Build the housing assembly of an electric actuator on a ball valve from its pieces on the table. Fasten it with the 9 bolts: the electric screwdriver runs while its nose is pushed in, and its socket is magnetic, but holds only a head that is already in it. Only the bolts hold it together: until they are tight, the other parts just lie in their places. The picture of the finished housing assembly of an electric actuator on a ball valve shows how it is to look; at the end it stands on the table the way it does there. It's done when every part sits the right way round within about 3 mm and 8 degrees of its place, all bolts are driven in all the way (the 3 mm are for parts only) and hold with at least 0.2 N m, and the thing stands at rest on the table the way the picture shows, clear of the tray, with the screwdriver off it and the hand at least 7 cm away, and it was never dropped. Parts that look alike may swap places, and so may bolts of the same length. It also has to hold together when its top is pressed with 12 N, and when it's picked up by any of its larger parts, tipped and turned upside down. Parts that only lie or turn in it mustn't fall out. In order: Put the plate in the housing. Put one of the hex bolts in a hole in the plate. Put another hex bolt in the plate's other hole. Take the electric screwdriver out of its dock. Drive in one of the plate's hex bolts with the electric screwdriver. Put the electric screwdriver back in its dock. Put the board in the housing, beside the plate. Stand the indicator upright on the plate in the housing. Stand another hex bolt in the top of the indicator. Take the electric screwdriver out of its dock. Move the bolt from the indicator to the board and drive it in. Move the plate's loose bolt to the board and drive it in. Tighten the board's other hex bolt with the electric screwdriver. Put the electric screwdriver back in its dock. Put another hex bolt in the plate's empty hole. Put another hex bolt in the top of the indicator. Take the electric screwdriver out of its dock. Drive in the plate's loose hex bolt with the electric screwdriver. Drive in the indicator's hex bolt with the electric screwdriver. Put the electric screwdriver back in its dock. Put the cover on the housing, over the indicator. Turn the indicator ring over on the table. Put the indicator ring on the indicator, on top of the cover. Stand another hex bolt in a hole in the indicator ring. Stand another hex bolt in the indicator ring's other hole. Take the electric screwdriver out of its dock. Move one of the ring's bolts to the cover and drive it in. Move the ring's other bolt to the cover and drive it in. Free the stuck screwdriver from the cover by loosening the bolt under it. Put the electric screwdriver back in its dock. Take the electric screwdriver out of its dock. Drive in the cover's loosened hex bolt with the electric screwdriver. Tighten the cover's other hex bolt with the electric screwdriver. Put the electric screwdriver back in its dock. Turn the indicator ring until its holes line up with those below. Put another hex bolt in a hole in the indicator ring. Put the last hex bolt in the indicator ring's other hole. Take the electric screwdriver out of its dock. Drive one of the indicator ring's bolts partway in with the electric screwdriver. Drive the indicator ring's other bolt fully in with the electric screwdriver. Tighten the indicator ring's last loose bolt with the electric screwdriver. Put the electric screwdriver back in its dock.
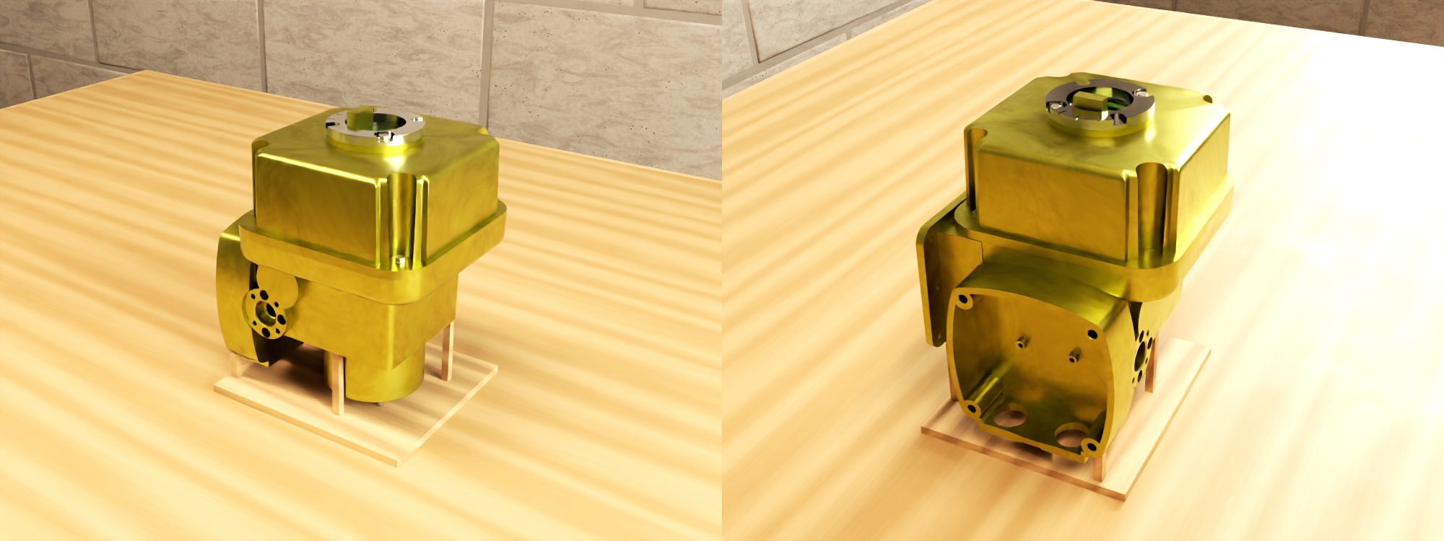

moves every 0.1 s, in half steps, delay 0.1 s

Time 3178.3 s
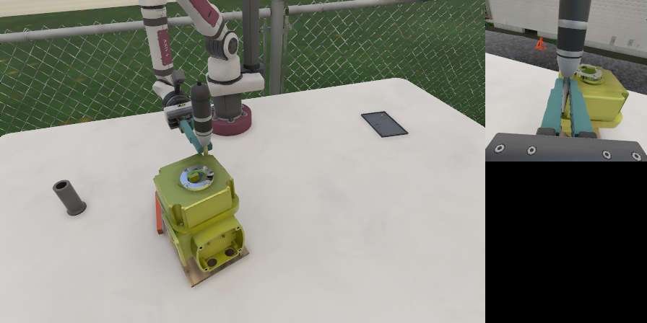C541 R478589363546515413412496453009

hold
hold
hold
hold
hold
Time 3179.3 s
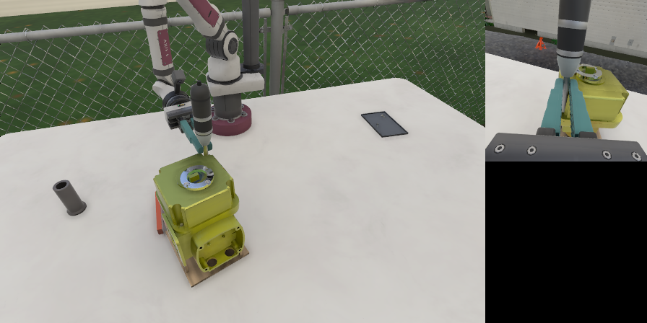C541 R478589363546515413412496453009

hold
hold
hold
hold
hold
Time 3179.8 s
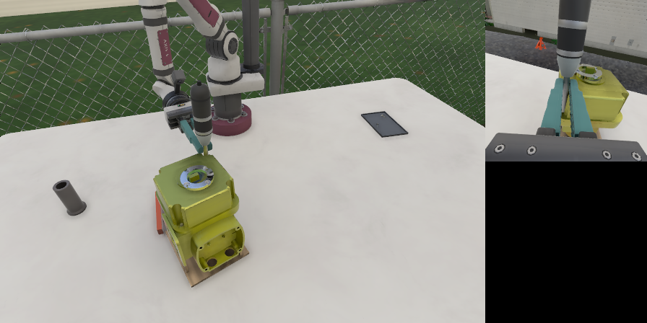C541 R478589363546515413412496453009

hold
hold
hold
hold
hold
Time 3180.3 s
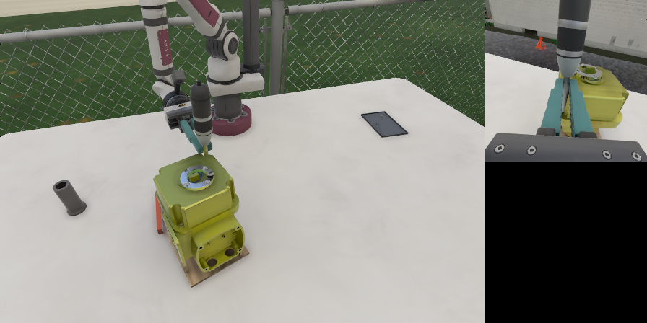C541 R478589363546515413412496453009

hold
hold
hold
hold
hold
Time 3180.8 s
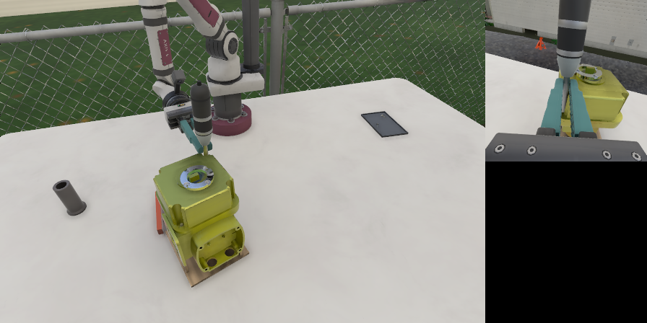C541 R478589363546515413412496453009

hold
hold
hold
hold
hold
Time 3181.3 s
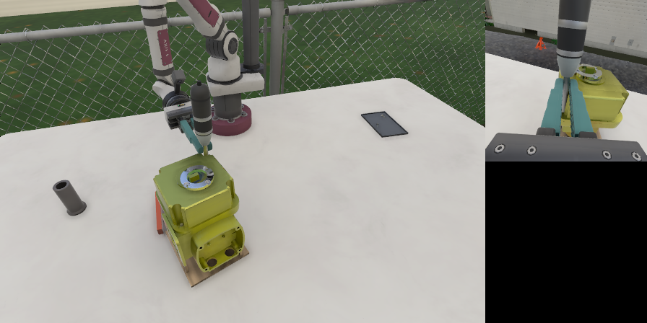C541 R478589363546515413412496453009

R502500499
hold
R500502500
hold
R500500500
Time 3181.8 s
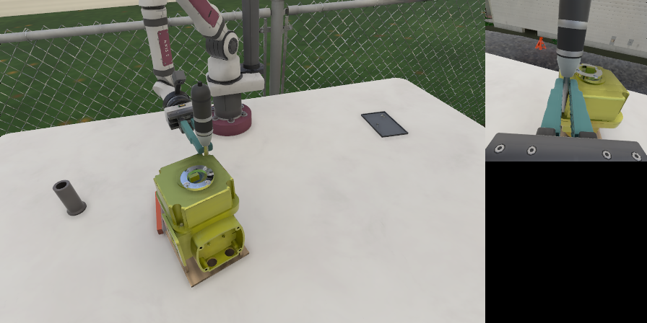C541 R478589363546515413412496453009

R502502499
hold
hold
hold
hold
